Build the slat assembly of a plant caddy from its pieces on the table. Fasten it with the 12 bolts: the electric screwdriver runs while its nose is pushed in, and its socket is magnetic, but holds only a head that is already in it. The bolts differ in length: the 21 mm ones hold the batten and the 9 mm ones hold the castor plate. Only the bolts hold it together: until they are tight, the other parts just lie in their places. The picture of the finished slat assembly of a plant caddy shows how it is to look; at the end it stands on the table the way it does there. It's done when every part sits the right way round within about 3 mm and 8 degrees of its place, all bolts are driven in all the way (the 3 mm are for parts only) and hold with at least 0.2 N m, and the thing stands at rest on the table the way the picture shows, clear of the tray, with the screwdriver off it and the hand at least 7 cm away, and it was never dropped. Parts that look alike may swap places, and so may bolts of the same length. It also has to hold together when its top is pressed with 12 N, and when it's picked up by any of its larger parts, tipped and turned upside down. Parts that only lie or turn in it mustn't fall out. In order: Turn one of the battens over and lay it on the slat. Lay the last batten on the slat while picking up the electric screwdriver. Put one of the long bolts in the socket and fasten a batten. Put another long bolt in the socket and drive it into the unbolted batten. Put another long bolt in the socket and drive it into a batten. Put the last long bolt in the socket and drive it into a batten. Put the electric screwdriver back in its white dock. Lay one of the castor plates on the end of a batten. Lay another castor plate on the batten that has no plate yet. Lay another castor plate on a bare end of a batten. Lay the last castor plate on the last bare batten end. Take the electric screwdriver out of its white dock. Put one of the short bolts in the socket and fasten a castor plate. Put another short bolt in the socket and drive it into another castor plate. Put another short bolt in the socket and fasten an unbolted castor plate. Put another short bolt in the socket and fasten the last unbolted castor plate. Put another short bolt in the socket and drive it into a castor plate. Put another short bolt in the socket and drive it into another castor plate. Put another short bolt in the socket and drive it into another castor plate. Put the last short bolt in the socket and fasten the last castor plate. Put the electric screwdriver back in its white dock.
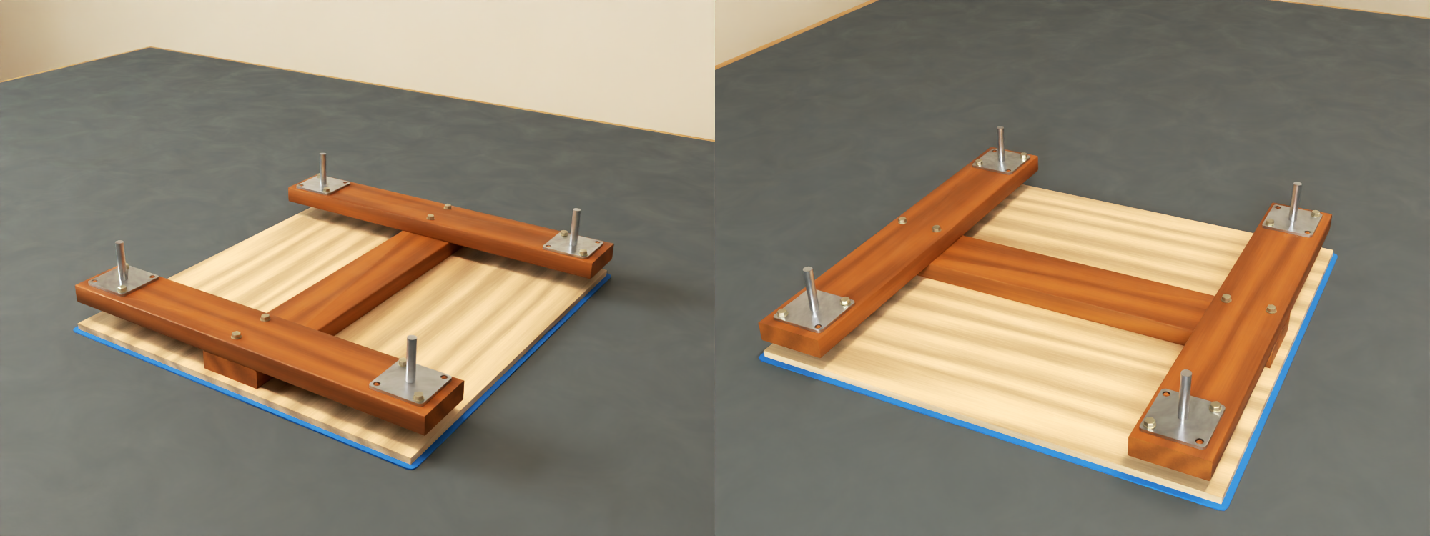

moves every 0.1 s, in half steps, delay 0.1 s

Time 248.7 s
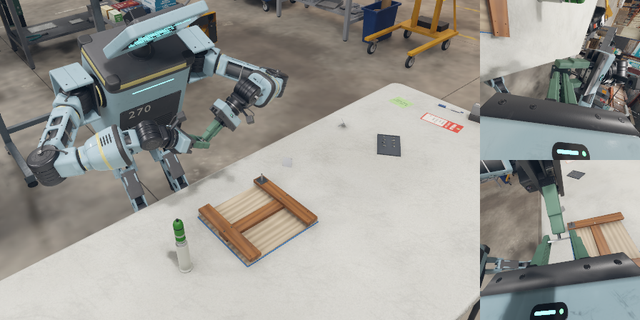C537 R458709554568551553561500421037e347694510 L458706554433552448458415469005e522706649

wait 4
R500500500499500502500
hold
hold
R500502500500500500521
hold
R500500500
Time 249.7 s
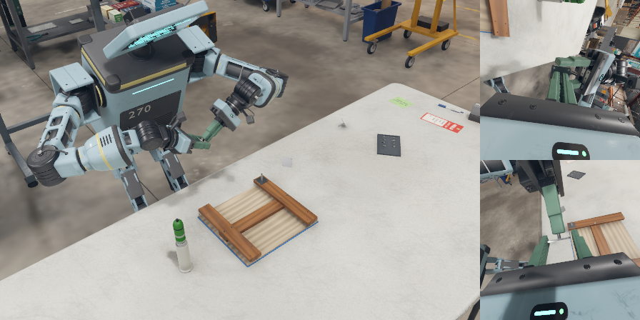C537 R458709554568551553562500421051e347694510 L458706554433552448458415469005e522706649

hold
hold
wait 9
R490492493 L508492507
R475480480 L524482518e509484524
R458470466 L522492515497506489500
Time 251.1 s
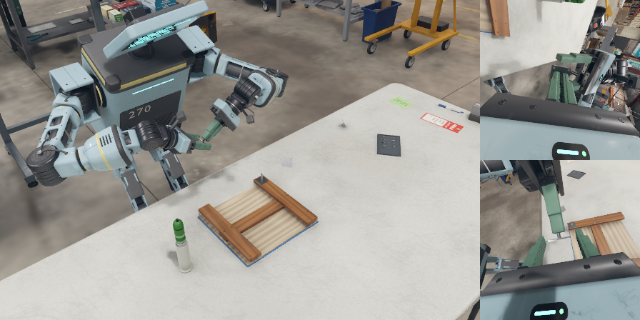C537 R458708554567551553562500421058e346694510 L459705555433553448458415469005e522705650

R445464460 L512518502493518469500
R446472458485490493500 L495546484488530450500
R455484463461474484504 L480564469487540440500
R463498470446462479500 L476574463488546438500
R468504474443456476500 L476576463492552439500
